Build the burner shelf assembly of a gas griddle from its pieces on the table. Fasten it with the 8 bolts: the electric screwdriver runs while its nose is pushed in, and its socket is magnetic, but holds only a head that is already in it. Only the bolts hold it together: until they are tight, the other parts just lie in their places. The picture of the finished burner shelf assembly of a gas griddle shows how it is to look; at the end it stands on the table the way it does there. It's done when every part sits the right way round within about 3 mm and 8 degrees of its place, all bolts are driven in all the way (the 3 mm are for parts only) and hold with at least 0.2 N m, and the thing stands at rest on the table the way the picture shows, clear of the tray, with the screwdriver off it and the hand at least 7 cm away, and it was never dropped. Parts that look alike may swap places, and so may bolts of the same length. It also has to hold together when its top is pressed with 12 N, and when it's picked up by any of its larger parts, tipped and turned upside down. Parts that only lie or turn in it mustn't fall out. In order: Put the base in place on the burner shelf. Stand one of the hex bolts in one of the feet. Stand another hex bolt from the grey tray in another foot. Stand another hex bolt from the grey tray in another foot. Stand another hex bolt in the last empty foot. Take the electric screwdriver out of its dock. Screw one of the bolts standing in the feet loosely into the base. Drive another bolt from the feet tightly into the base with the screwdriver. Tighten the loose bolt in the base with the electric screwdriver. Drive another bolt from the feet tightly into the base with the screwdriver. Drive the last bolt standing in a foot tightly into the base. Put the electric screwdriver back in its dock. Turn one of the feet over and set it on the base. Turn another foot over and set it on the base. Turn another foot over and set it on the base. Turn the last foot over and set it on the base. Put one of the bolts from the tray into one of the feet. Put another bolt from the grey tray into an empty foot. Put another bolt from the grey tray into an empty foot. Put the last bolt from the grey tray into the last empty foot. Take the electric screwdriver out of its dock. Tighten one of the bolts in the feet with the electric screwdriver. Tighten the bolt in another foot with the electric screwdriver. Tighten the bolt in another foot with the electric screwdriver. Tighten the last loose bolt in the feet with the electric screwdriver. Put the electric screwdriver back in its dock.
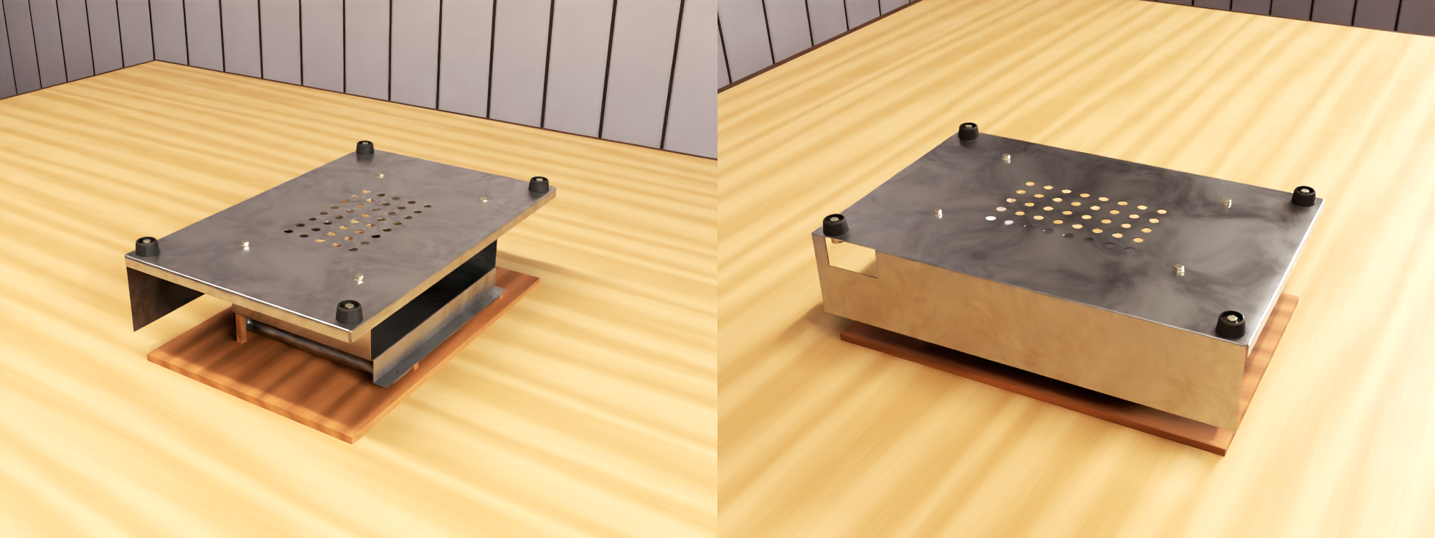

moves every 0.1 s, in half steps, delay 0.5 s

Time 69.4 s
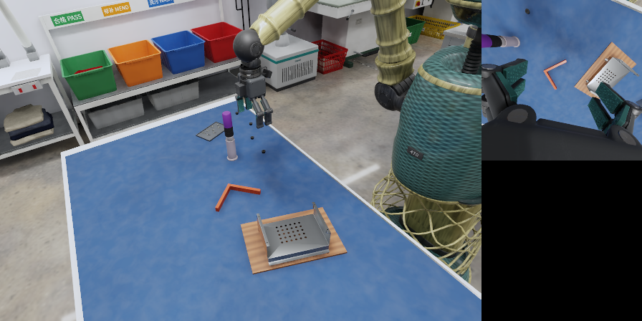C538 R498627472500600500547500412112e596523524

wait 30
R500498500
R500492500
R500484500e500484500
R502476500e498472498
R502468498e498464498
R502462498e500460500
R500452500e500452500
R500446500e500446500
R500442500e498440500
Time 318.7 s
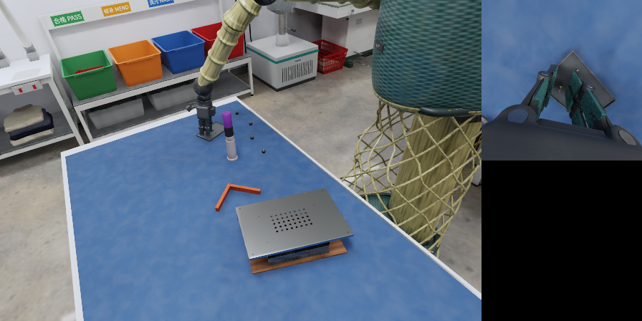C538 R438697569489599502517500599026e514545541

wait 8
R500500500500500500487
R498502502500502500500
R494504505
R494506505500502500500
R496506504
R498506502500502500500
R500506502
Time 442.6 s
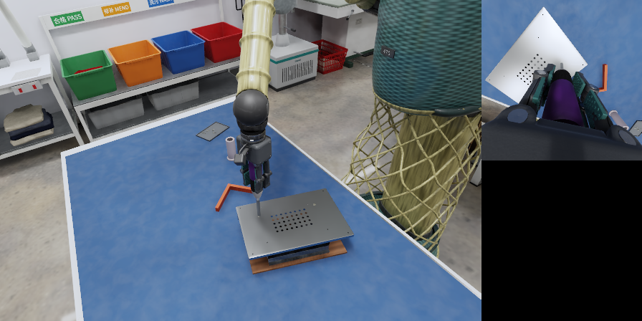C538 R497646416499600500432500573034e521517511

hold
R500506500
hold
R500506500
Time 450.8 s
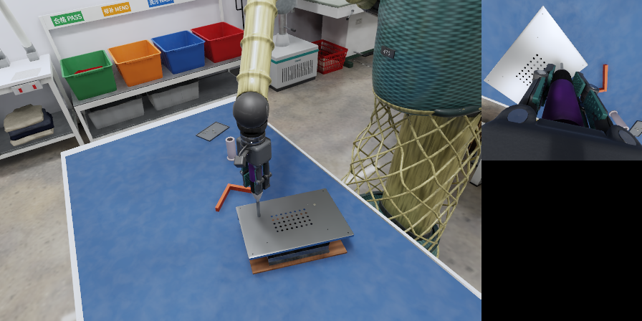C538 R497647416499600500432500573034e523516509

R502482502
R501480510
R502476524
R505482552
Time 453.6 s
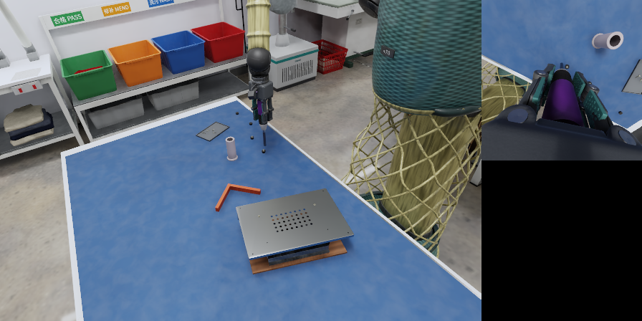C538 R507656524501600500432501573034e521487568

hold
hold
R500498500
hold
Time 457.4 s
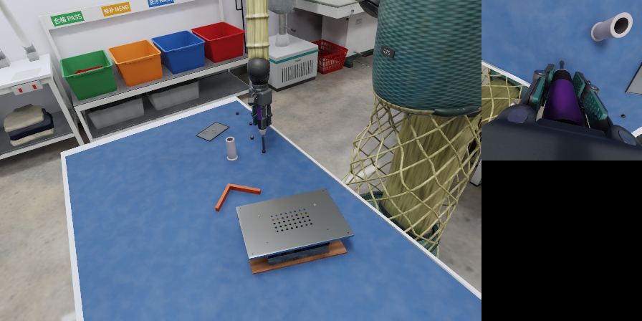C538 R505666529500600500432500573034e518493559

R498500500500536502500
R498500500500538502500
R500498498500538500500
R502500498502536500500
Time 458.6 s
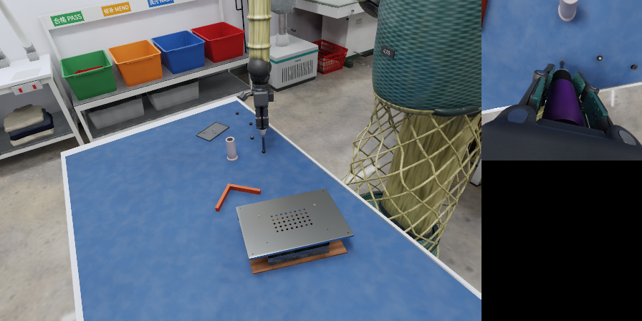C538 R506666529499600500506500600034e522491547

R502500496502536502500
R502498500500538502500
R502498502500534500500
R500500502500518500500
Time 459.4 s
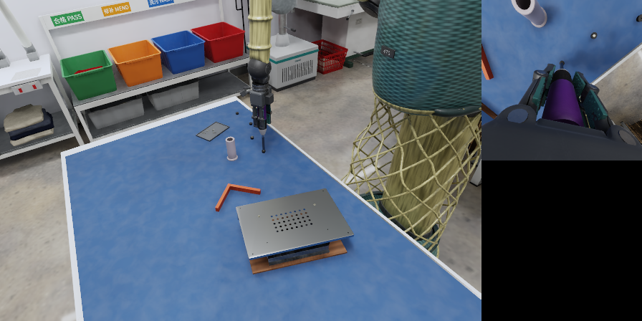C538 R506666529500600501561500579034e524490542

hold
R500498500500506500500
R498500498500520500500
R498500498502532500500
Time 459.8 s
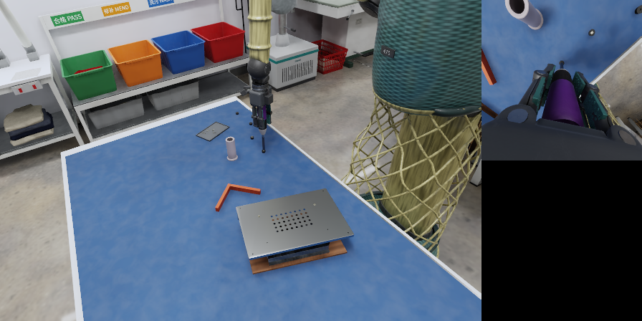C538 R506666529500600500563500578034e524490542

R498498498500538502500
R500500498500538502500
R502500498500538500500
R504498500500536500500
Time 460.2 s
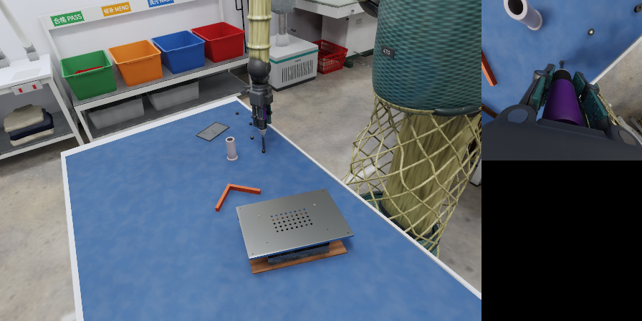C538 R506666529500600500566500575034e523490544

R502500502500536500500
R502500502500536500500
R500500502502538500500
R498498502502538500500
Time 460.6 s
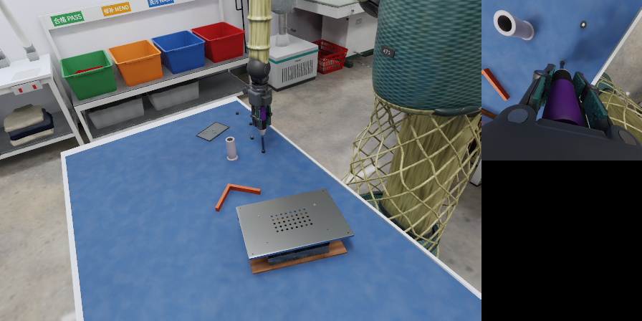C538 R505666529500600501586500551034e524490541

R498498500502536500500
R498500498500536502500
R500500498500538502500
R502500498500538500500
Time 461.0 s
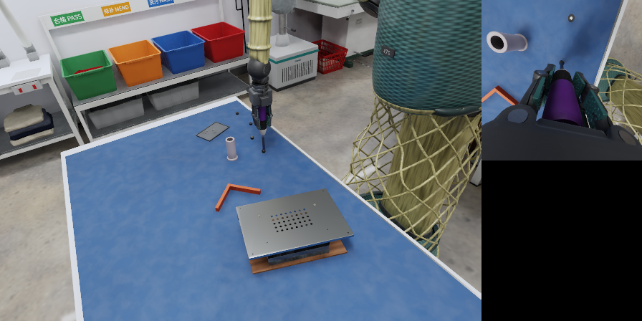C538 R506666529500600500596500529034e524490541

R502498498500536500500
R502496500500536500500
R504498502500538500500
R502498502500538500500
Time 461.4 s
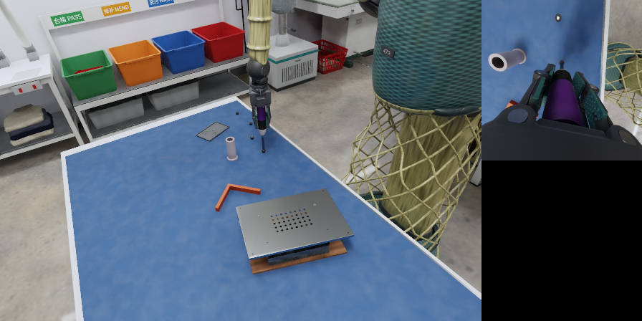C538 R505666529500600501600500500034e525490539

R500500500500536500500
R500500498500530500500
R500500498500516500500
R500500500
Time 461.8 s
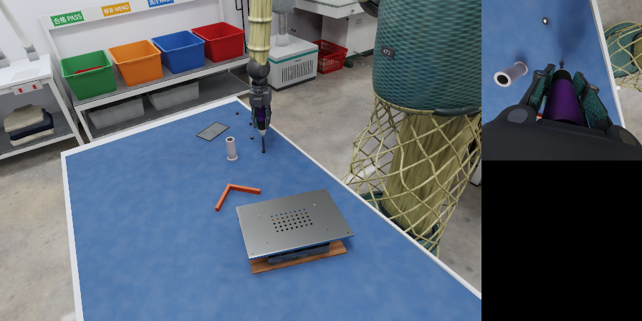C538 R506667529501600501595500468034e525491536

hold
hold
Re495502511
hold
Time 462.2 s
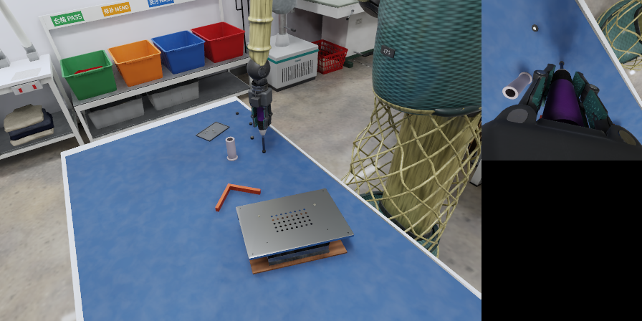C538 R506667529501600501586500449034e526491535

R500498500
R500496500
R500492498
R502490498
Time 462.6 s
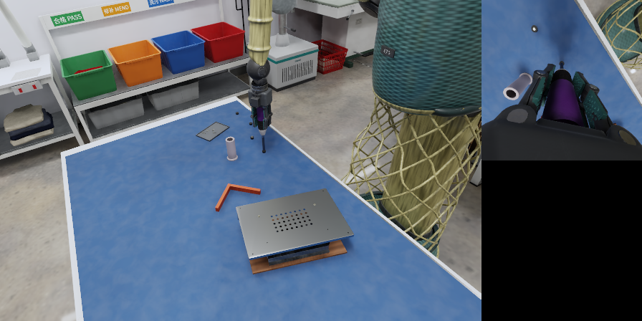C538 R506667529501600501586500449034e526491536

R502488500
R502490500
R500490500
R500490498
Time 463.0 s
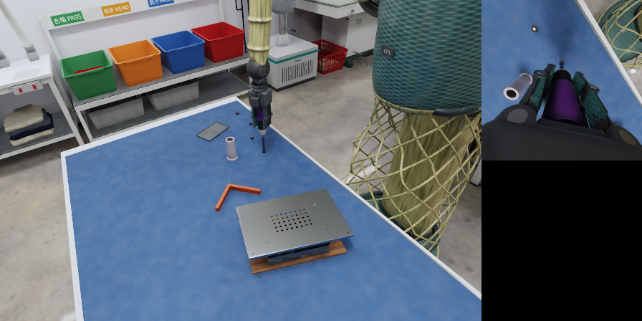C538 R505666529501600501586499449034e525491537

R500484496
R499478494
R497474492
R497474490498500502500
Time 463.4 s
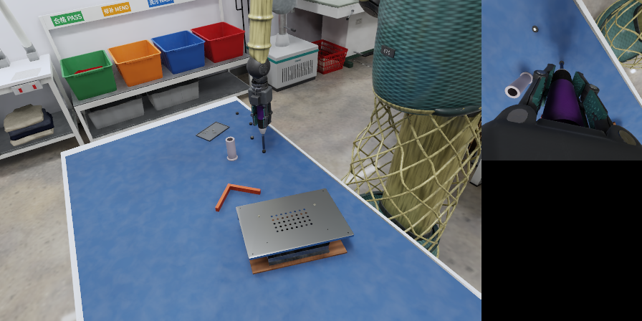C538 R506665529501600501586500449034e526489537

R497480492
hold
hold
hold
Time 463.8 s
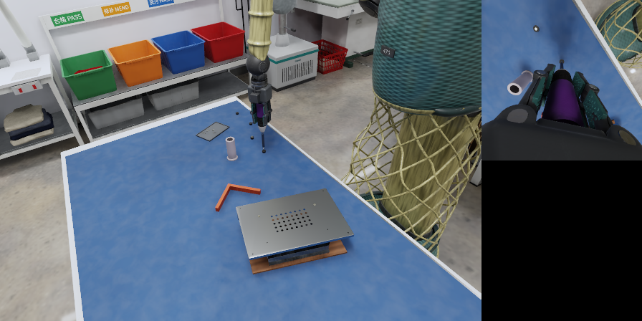C538 R505661528501600501586500449034e528487538

hold
hold
hold
hold
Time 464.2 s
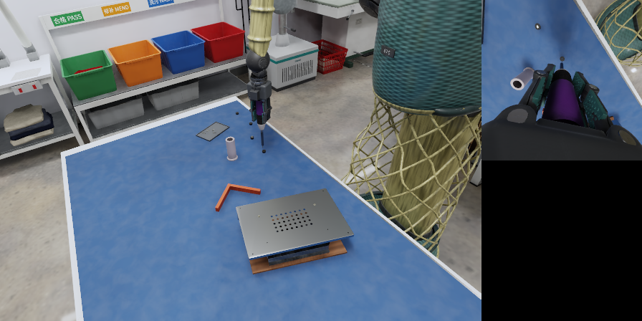C538 R505659527500600500586500449034e530484538

hold
hold
hold
hold
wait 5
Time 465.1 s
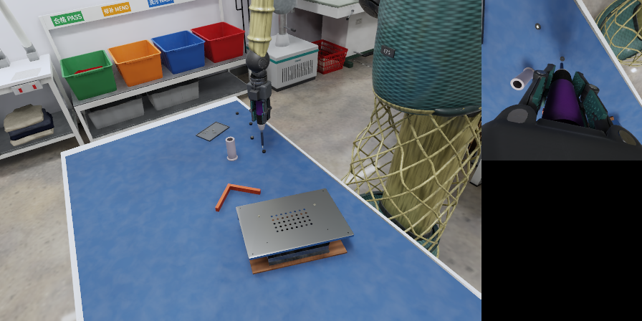C538 R505659527500600500586500449034e530484538

hold
hold
hold
hold
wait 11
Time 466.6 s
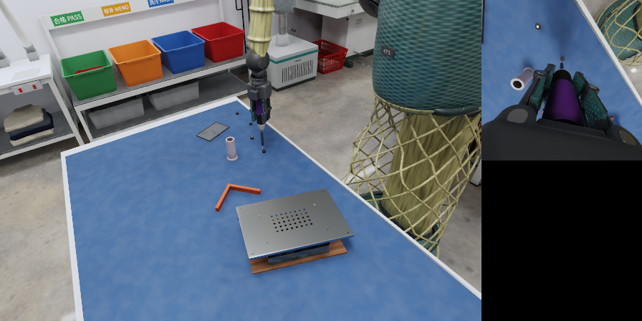C538 R505659527500600500586500449034e530484538

hold
hold
hold
hold
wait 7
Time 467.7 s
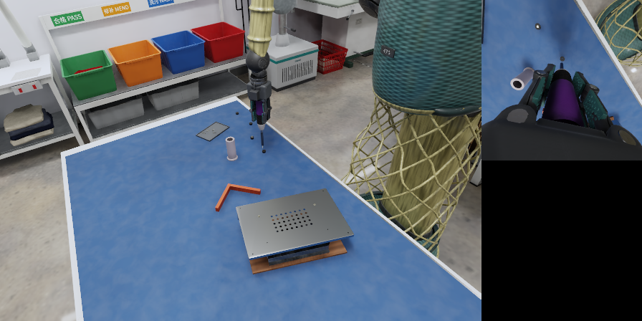C538 R505659527500600500586500449034e530484538

hold
hold
hold
hold
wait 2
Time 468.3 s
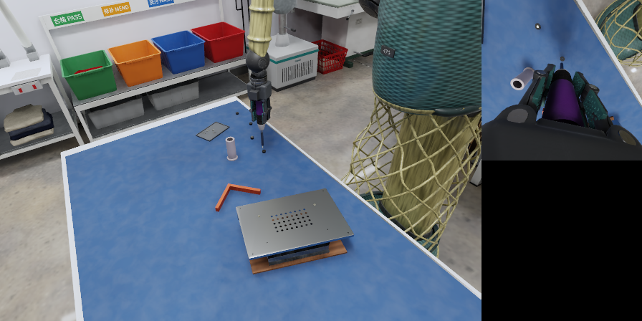C538 R505659527500600500586500449034e530484538

R502488500
R502476500
R502466500
R502460500
R500468500
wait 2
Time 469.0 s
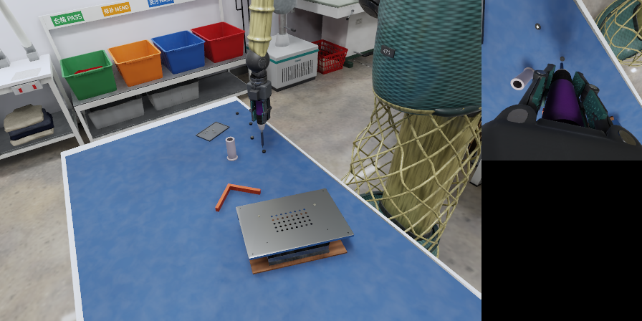C538 R505657527500600500586500449034e532482539

hold
hold
hold
hold
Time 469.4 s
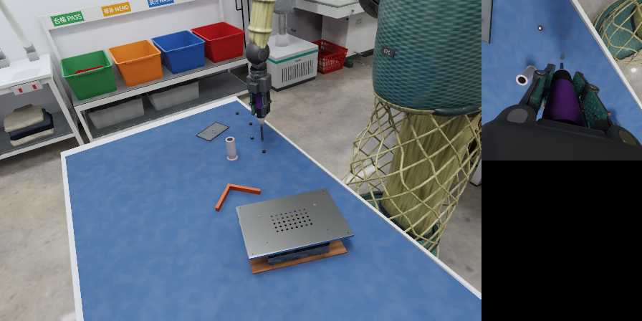C538 R505651527500600500586500449034e535478541

B496500500
B485500500
B471500500
B459500500
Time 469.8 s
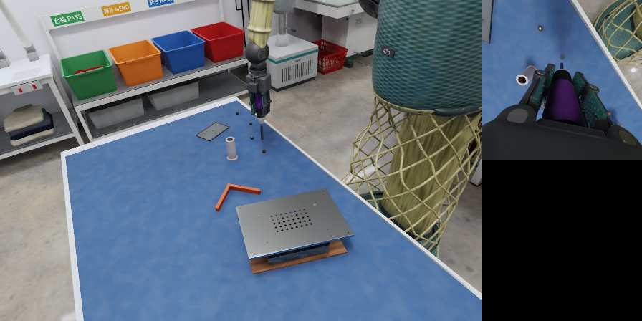C538 R505651527500600500586500449034e535478541

B450500500
B444500500
B442500501
B444500501
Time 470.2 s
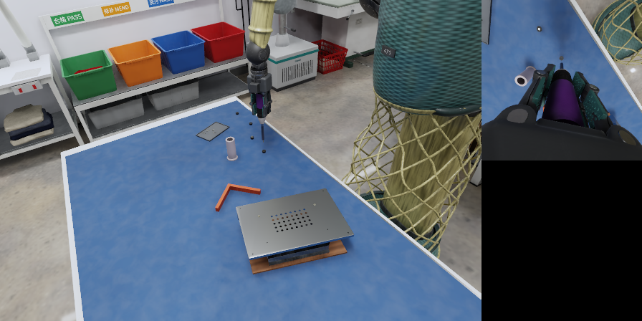C538 R506652528501600500586500449034e538478542

B450500500
B459500500
B472500500
B486500500
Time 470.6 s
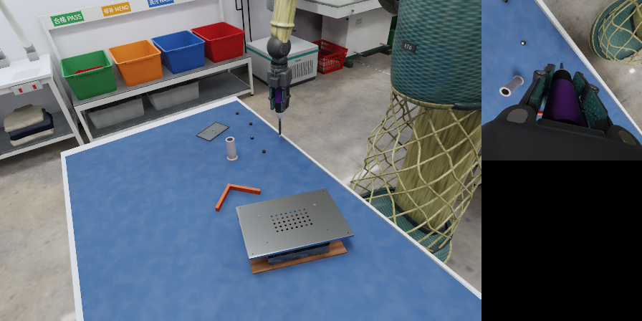C538 R527651535500600500586500449034e558478549

R496500500 B496500495
R497500512500504498500 B500500484
R501498534500508500500 B501500471
R505494554500510500500 B501500459
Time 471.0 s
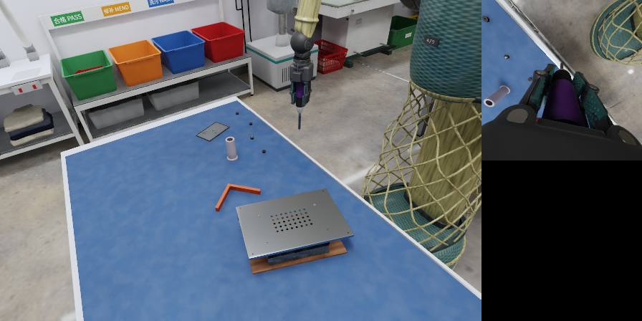C538 R548650543499600500586500449034e578478556

R506494558500510500500 B501500449
R507498554500510500500 B501500439
R510498545500508500500 B500500432
R514496537500506500500 B500500428
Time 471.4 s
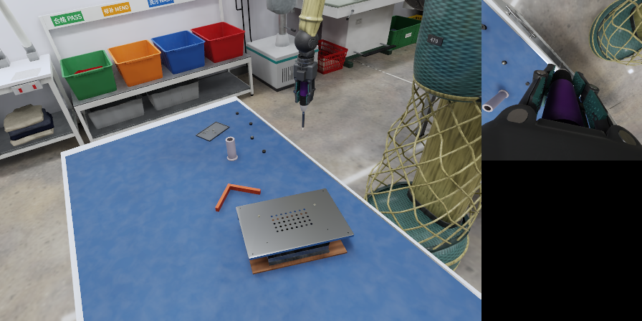C538 R551651548500600500585500447034e581478561

R513496527500506500500 B500500425
R510498517 B500500424
R505498508 B500500428
R500496496 B500500433
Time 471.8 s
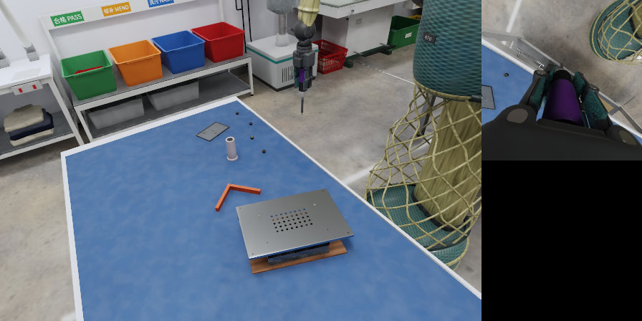C538 R555651582500600500570500429034e585477587

R492496485502498500500 B500500439
R486496475502496500500 B500500449
R477496468500494500500 B500500460
R470498461500492500500 B500500472
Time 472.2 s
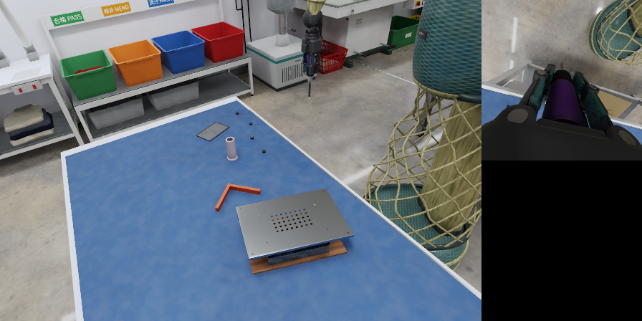C538 R571651621500600499549499413034e599476618

R466498457500490500500 B500500485
R463498453500488500500 B503500495
R468496457500490500500 B510500500
R475498470500492500500 B521500501
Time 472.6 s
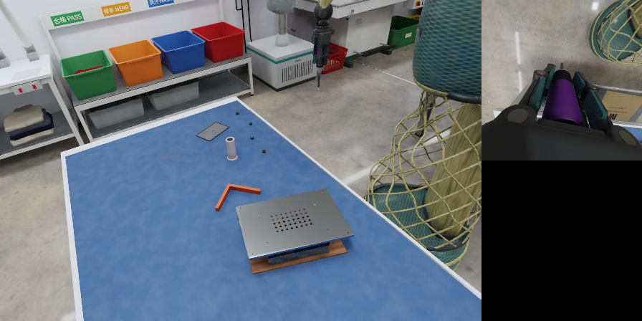C538 R586651642500600500534500406034e613476634

R483500486 B532500501
R490500497 B542500501
R496500498500500500500 B550500501
B556500501
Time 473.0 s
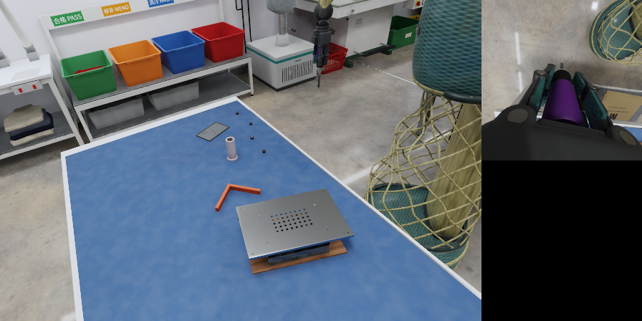C538 R584651640500600500535500406034e615477632

B560500500
R500498502 B560500500
B560500500
B557500500
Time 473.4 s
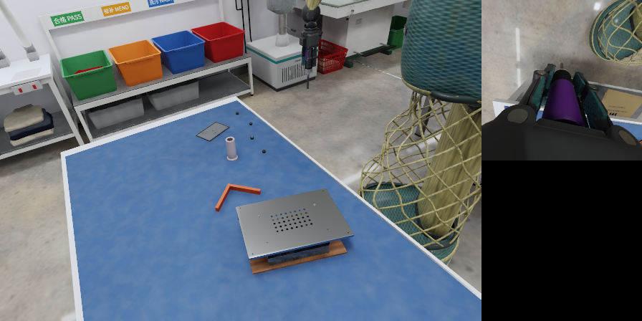C538 R568651639500600500539500408034e600478633

R500496498 B550500500
B543500500
B533500500
B523500500
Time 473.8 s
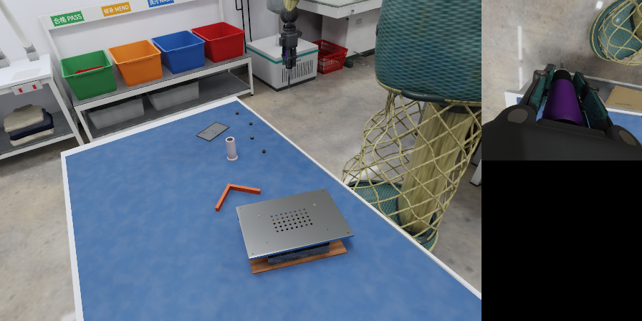C538 R543651646500600500539500408034e576478639

B512500500
R502496496 B503500503
R497494488500498502500 B500500511
R488494477500496500500 B499500521
